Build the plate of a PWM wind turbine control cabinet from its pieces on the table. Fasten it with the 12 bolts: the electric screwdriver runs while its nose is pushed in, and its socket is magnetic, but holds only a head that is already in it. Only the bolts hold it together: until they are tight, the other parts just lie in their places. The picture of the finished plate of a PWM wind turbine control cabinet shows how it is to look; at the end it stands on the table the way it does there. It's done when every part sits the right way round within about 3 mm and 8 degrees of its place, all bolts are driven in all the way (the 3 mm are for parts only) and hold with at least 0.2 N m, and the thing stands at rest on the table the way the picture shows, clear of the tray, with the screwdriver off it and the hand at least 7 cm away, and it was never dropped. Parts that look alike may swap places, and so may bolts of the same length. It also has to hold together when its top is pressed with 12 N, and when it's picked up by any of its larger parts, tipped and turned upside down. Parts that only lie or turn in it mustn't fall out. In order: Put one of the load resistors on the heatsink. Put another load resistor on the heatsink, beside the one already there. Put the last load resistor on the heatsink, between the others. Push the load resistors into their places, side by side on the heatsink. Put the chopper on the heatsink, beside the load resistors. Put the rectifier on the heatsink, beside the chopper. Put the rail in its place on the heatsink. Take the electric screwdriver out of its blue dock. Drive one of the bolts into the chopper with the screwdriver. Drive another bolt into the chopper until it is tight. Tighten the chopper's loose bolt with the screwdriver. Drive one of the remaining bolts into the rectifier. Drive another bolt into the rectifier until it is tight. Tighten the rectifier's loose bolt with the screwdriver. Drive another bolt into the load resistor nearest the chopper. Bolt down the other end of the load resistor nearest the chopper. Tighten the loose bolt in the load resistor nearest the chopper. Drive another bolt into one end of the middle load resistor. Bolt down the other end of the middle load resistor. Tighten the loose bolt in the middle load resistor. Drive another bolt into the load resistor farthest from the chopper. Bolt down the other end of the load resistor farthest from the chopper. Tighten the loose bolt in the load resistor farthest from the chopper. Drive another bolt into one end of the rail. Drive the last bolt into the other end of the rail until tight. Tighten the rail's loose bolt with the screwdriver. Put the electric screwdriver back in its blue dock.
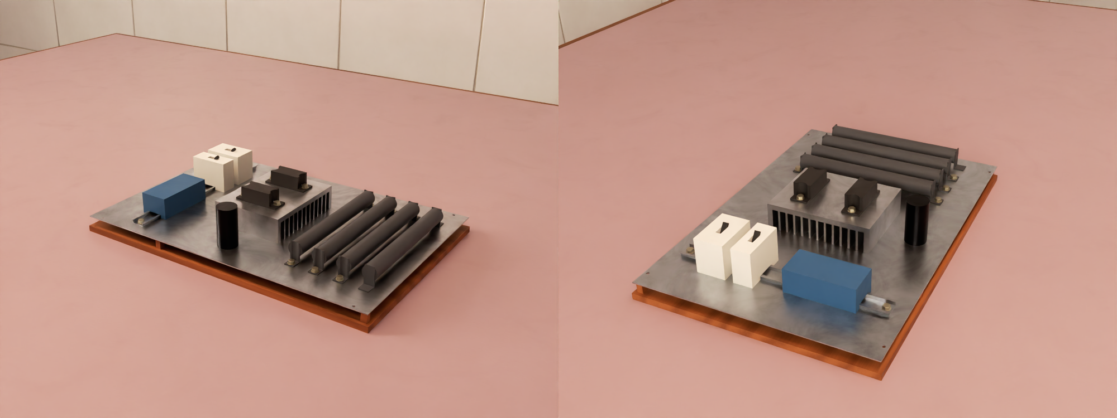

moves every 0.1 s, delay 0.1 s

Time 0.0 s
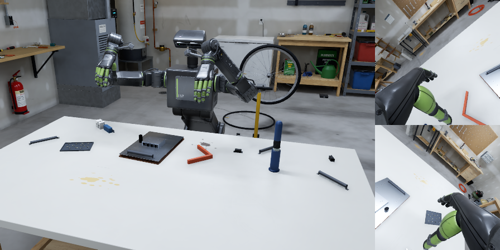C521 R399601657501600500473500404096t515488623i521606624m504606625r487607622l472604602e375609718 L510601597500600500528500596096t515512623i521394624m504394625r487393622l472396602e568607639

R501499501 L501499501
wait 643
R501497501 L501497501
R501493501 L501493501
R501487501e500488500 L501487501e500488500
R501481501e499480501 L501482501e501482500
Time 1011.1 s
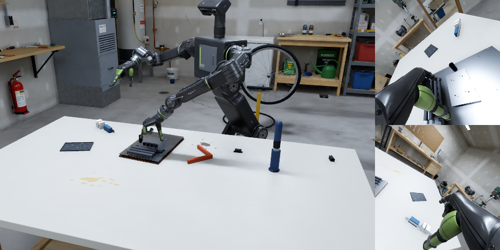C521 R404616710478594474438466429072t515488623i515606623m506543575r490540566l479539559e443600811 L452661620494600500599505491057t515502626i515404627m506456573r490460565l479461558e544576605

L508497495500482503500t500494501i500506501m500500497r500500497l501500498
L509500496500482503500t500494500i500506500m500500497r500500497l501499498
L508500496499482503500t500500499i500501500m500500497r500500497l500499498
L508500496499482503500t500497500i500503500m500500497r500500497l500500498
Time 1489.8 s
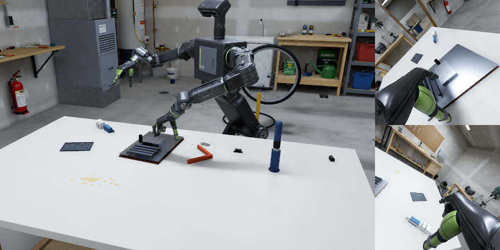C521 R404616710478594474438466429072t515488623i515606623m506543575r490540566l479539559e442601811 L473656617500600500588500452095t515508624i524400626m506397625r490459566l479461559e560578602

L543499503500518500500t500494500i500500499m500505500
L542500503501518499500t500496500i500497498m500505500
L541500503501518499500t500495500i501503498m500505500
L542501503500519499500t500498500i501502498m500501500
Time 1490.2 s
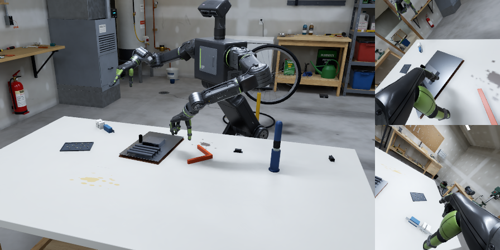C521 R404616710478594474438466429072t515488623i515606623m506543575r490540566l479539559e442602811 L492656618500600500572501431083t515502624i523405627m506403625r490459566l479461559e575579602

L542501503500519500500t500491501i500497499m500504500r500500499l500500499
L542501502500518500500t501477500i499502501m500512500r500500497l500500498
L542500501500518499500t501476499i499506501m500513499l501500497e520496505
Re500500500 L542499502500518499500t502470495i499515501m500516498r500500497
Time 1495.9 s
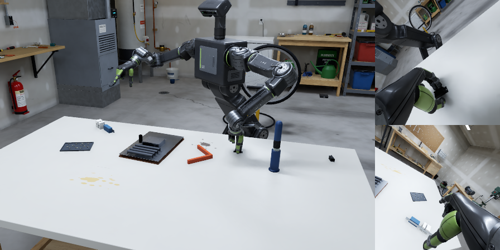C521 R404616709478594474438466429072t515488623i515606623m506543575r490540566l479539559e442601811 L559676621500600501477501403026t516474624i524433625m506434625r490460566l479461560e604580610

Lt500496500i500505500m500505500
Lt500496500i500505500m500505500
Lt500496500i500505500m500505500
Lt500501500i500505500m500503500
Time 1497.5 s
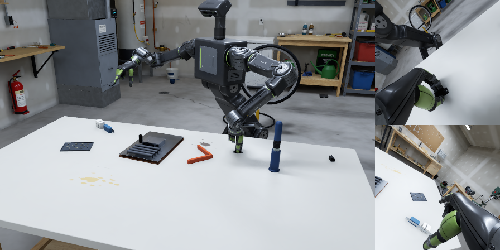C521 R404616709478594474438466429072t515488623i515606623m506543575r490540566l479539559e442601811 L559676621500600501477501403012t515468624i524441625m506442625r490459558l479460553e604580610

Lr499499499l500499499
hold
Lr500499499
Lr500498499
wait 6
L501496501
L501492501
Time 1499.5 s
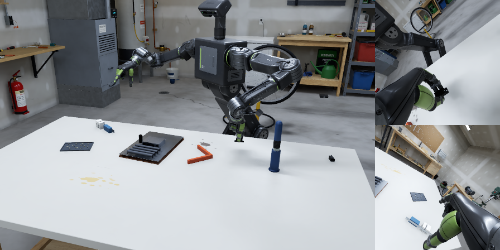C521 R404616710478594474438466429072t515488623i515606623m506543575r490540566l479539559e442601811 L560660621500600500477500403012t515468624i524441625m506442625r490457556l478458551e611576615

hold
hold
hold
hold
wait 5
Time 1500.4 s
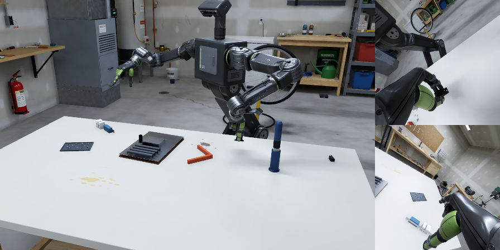C521 R404616709478594474438466429072t515488623i515606623m506543575r490540566l479539559e442601811 L560660621500600501477501403012t515468624i524441625m506442625r490457556l478458551e612576615

hold
Lm500505498
hold
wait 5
L498499501i499505498
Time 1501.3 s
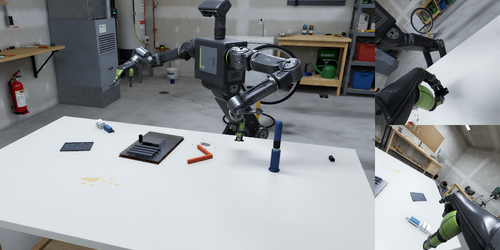C521 R404616709478594474438466429072t515488623i515606623m506543575r490540566l479539559e442601811 L560660621500600501477501403012t515468624i524441625m507442626r490457556l478458551e612576615

L488498503500496500500
L476497505500491500500
L465497506500488500500
L457496507500485500500
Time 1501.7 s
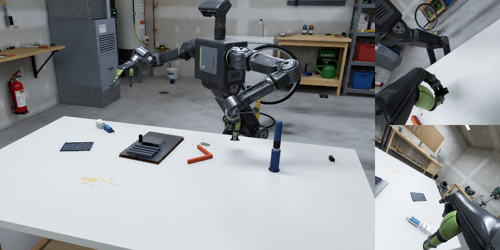C521 R404616709478594474438466429072t515488623i515606623m506543575r490540566l479539559e442601811 L552659622500600501486501401012t515468624i524441625m507442626r490457556l478458551e609577613

L453496507499483500500
L452495507499483501500
L452495508500482501500
L452495509500482501500m499506497
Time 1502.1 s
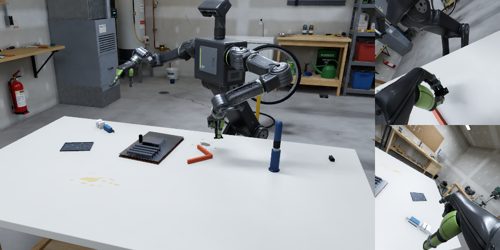C521 R404616709478594474438466429072t515488623i515606623m506543575r490540566l479539559e442601811 L532658625500600500510500401012t515468624i524441625m507442626r490457556l478458551e599579608

L453495510500482501500
L453496510500482501500e473502492
L454496508499482501500
L454495506499483501500
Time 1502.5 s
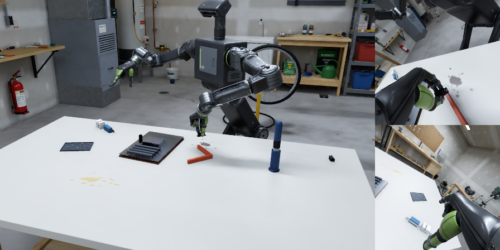C521 R404616709478594474438466429072t515488623i515606623m506543575r490540566l479539559e442602811 L511657628500600501537500407012t515468624i524441625m506442625r490457556l478458551e587581604

L454495506500483501500t501488496
L453497507500482501500
L453497507500482501500
L454496508499482501500
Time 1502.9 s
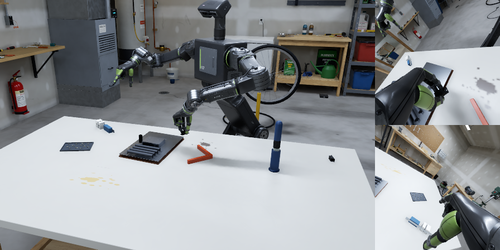C521 R404616709478594474438466429072t515488623i515606623m506543575r490540566l479539559e442602811 L490655631500600501560500420012t515468624i524441625m506442625r490457556l478458551e574582602

L453495508499482500500
L452495508500482500500e461494503
L452496507500483501500
L453497506499483501500
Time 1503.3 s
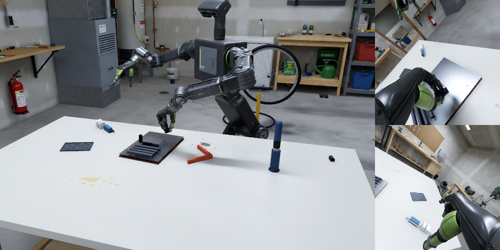C521 R404616710478594474438466429072t515488623i515606623m506543575r490540566l479539559e442602811 L469654634501600501579500439012t515468624i524441625m506442625r490457556l478458551e558581602

L458500506499485501500
L465503505499487501500
L474507504499490501500
L482510503499493501500
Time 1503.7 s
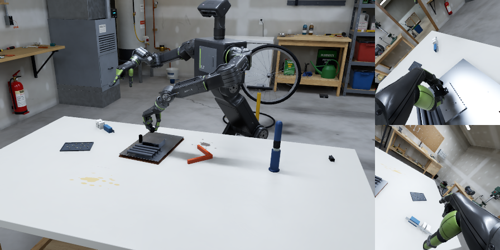C521 R404616710478594474438466429072t515488623i515606623m506543575r490540566l479539559e442601811 L451655636500600501590500457012t515468624i524441625m506442625r490457556l478458551e542580606

L491513501
L497513500500499500500e492504504
L500507500500499500500
L501501500t500488497
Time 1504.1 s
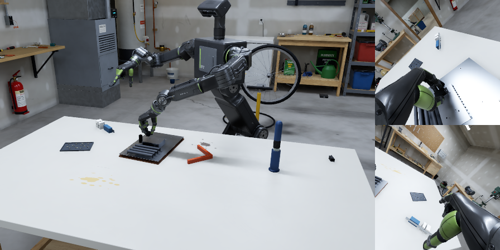C521 R404616710478594474438466429072t515488623i515606623m506543575r490540566l479539559e442601811 L447660637501600500592500461012t515468624i524441625m506442625r490457556l478458551e536582608

hold
hold
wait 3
Lt501488496
hold
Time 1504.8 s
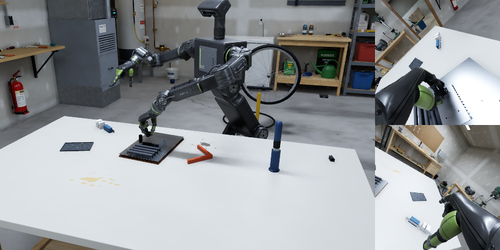C521 R404616710478594474438466429072t515488623i515606623m506543575r490540566l479539559e442601811 L447660637500600500592500462012t515468624i524441625m506442625r490457556l478458551e536582608

hold
Lm500506498
hold
hold
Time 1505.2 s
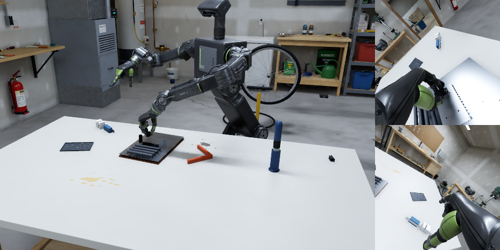C521 R404616710478594474438466429072t515488623i515606623m506543575r490540566l479539559e442601811 L447660637500600500592500462012t515468624i524441625m506442625r490457556l478458551e536582608

hold
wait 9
Li499505499
hold
Lm500507497
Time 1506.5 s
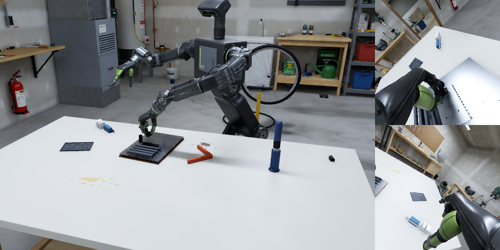C521 R404616710478594474438466429072t515488623i515606623m506543575r490540566l479539559e442601811 L447660637500600500592500462012t515468624i524441625m506441626r490457556l478458551e536582608

hold
hold
Lm499507497
hold
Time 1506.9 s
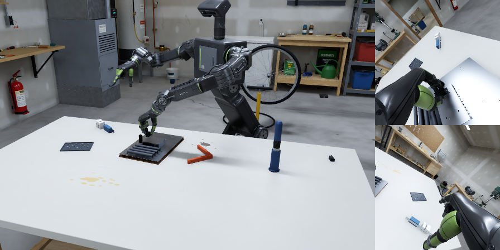C521 R404616710478594474438466429072t515488623i515606623m506543575r490540566l479539559e442601811 L447660637500600500592500462012t515468624i523441626m507441626r490457556l478458551e536582608

hold
hold
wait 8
L501504499
L502510498501501499500t502489497
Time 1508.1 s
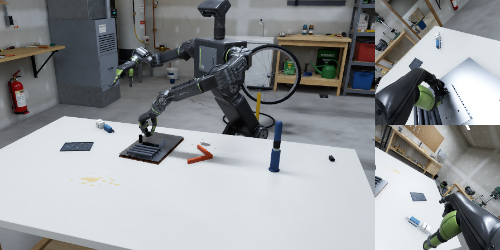C521 R404616710478594474438466429072t515488623i515606623m506543575r490540566l479539559e442601811 L447660637500600500592500462012t515468624i523441626m506441626r490457556l478458551e536582608

L502510498502501499500
L501506499t501489497
L501503500500500500500
L501502500
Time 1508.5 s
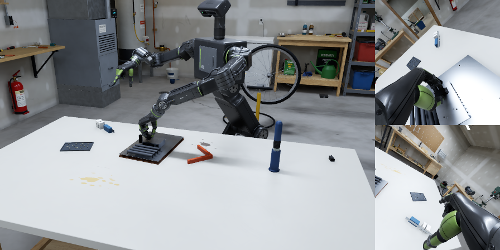C521 R404616710478594474438466429072t515488623i515606623m506543575r490540566l479539559e442601811 L447664636502600502592499461012t515468624i523441626m506442626r490457556l478458551e536585609

L501502500
L501502500
L501501499
L501500499
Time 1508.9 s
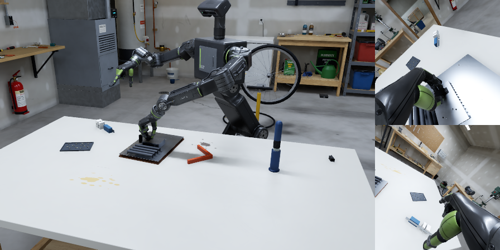C521 R404616710478594474438466429072t515488623i515606623m506543575r490540566l479539559e442601811 L447666636501600502592499461012t515468624i523441626m506442626r490457556l478458551e535586609

hold
L503500500
L503500501
hold
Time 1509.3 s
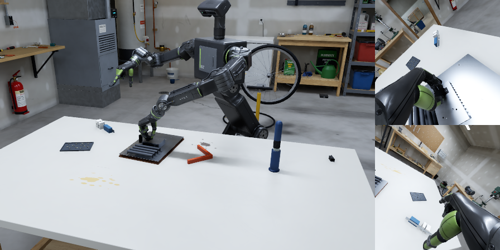C521 R404616710478594474438466429072t515488623i515606623m506543575r490540566l479539559e442601811 L447666636501600502592499461012t515468624i523441626m506442626r490457556l478458551e535586609

L502499501
L501499502
L501500501
L501499499
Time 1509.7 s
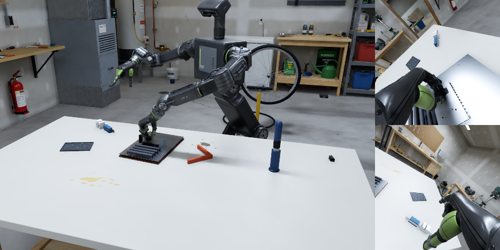C521 R404616710478594474438466429072t515488623i515606623m506543575r490540566l479539559e442601811 L447666636501600501592499461012t515468624i523441626m506442626r490457556l478458551e535586609

hold
L502499499
hold
hold
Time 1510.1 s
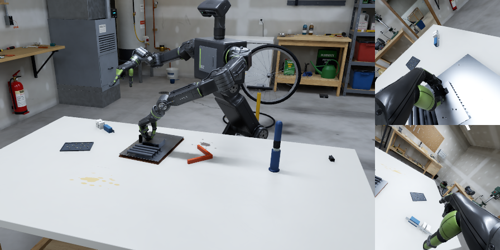C521 R404616710478594474438466429072t515488623i515606623m506543575r490540566l479539559e442601811 L447666636502600502592499461012t515468624i523441626m506441626r490457556l478458551e535586609

hold
hold
hold
hold
hold
hold
hold
hold
hold
hold
hold
hold
hold
Li500506498
hold
Li499506498
hold
hold
hold
hold
hold
hold
hold
hold
hold
hold
hold
hold
hold
hold
hold
hold
hold
hold
hold
hold
hold
hold
hold
Lt501490497
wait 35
Lm500507496
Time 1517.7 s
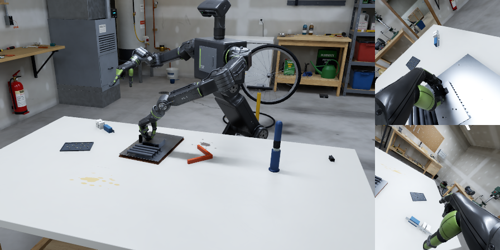C521 R404616710478594474438466429072t515488623i515606623m506543575r490540566l479539559e442601811 L447666636501600502592499461012t515468624i524441626m506441626r490457556l478458551e535586609

hold
hold
Lm499507497
hold
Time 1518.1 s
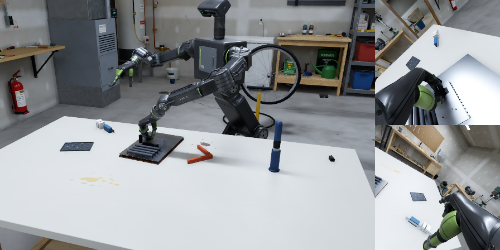C521 R404616710478594474438466429072t515488623i515606623m506543575r490540566l479539559e442601811 L447666636502600502592499461012t515468624i524441626m506442625r490457556l478458551e535586609

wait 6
Lt500490497
Li499507498
hold
hold
hold
Lm500506498
hold
hold
hold
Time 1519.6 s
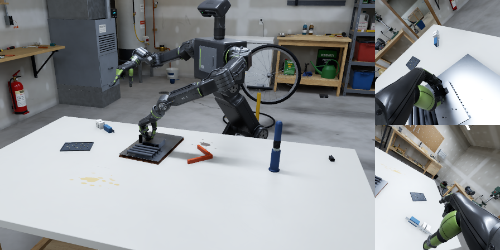C521 R404616710478594474438466429072t515488623i515606623m506543575r490540566l479539559e442601811 L447666636501600502592499461012t515468624i524441626m507441625r490457556l478458551e535586609

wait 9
Lt501490497
hold
hold
hold
Lt500493498i499504498m499504498
Lt500498500i500501500m500501500
Lt500502500i500498500m500498500
Lt500504500i500497500m500496500
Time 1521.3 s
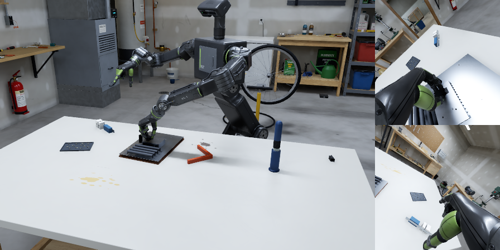C521 R404616710478594474438466429072t515488623i515606623m506543575r490540566l479539559e442601811 L447666636502600502592499461013t515469624i524440626m506441626r490457556l478458551e535586609

Lt500504500i500496500m500496500
Lt500502500
Lt500499500i500497500m500497500r500501503l500501502
Lt500499500r500503506l500501504
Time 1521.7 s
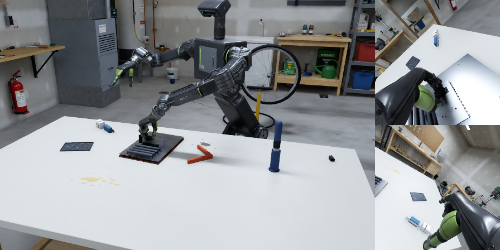C521 R404616710478594474438466429072t515488623i515606623m506543575r490540566l479539559e442601811 L447666636502600502592499461021t515472624i524436626m506436626r490456556l478458551e535586609

L501498501r500503506l500501504
L501495501r500502506l500501505
L501492501r500500504
L501491500r500500503l501501503
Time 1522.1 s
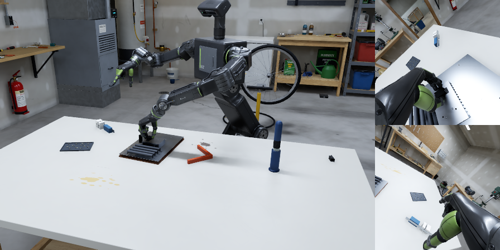C521 R404616710478594474438466429072t515488623i515606623m506543575r490540566l479539559e442601811 L447665636502600502592499461022t515471624i524434626m506435626r490460563l478460557e536586609

L501489500r500500502l501501502
L501486501
L501483501l500500501
L501482500
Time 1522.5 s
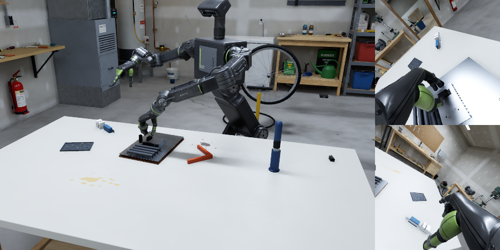C521 R404616710478594474438466429072t515488623i515606623m506543575r490540566l479539559e442601811 L447660636502600502592499461022t515471624i524434626m506435626r490460566l479461559e536583608

L500484500
L501491500i500501500
hold
hold
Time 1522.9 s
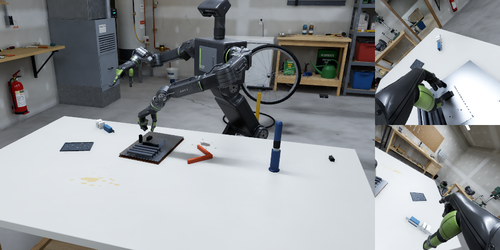C521 R404616710478594474438466429072t515488623i515606623m506543575r490540566l479539559e442601811 L447655636502600502592499461022t515471624i524435626m506435626r490460566l479461560e537581607

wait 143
B500500501
B499502507
B498505518
B497509531
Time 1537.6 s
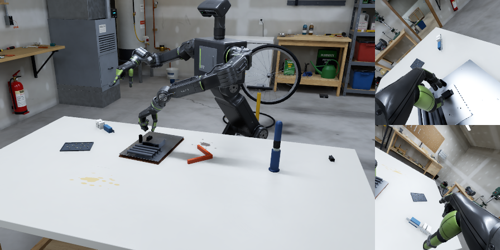C521 R405616708479594473439466428072t515488623i515606623m506543575r490540566l479539559e442601810 L449655635502600501593499462021t515471624i524435626m506435626r490460566l479461560e538581607

B495513543
B494516553
B493517561
B492519567
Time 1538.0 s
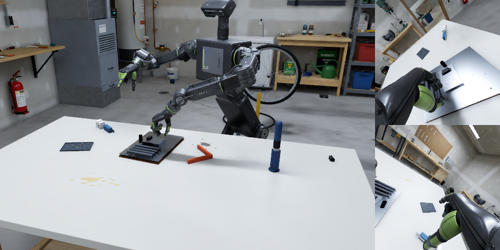C521 R415616685482594471450466420072t515488623i515606623m506543575r490540566l479539559e438601794 L469655618501600502597499475021t515471624i524435626m506435626r490460566l479461560e559581604

B491521573
B491522576
B491522577
B491521576
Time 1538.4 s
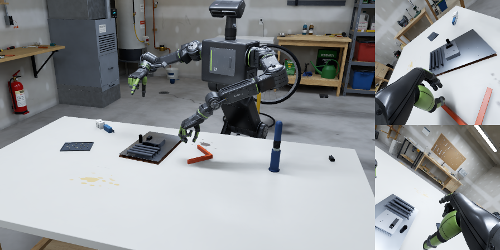C521 R437616652489594468469466411072t515488623i515606623m506543575r490540566l479539559e435601765 L504655599501600502600499497021t515471624i524435626m506435626r490460566l479461560e594581605

B491520572
B492519567
B493517560
B494514551
